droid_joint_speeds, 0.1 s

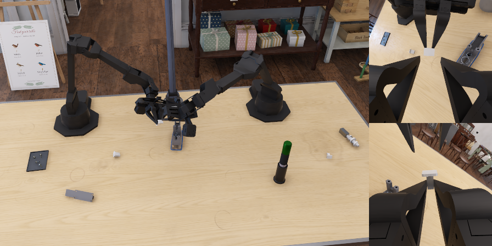R joints 84 11 117 -80 63 -90, 282 -86 150, 90 16 -40, 35 -81 47, 9. L joints 50 35 55 43 79 61, 314 -46 188, -39 -57 -72, -37 82 -44, 34. Camera 1480 -94 1152, -76 8 -64, 10 99 0

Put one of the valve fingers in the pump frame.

[0.00, 0.00, 0.00, 0.00, 0.00, 0.00, 1.00, 0.03, 0.06, 0.00, 0.00, -0.05, -0.06, 0.48]
